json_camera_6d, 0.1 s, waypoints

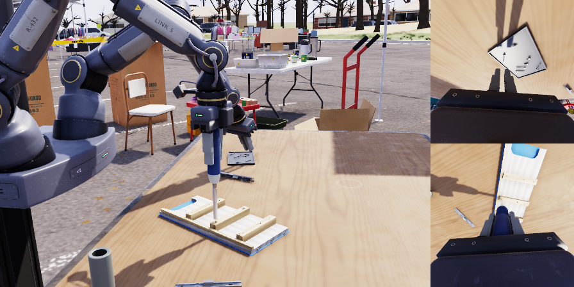R -4 30 941, 3 96 26, 47 -25 85, 31. L 118 12 1478, 36 75 55, -70 -17 69, 9. Base. Camera 1231, -4 -96 -27
{"right": {"position": [-0.004, 0.030, 0.941], "rotation": [-0.881, -0.103, 0.461, 0.472, -0.246, 0.847], "gripper": 0.031}, "left": {"position": [0.118, 0.012, 1.478], "rotation": [-0.610, 0.637, -0.471, -0.705, -0.165, 0.690], "gripper": 0.009}, "base": [0.000, 0.000, 0.000]}

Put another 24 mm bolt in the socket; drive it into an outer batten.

{"right": {"position": [-0.005, 0.012, 0.937], "rotation": [-0.880, -0.103, 0.464, 0.474, -0.245, 0.845], "gripper": 0.000}, "left": {"position": [0.118, 0.034, 1.487], "rotation": [-0.609, 0.631, -0.480, -0.707, -0.158, 0.689], "gripper": 0.010}, "base": [0.000, 0.000, 0.000]}
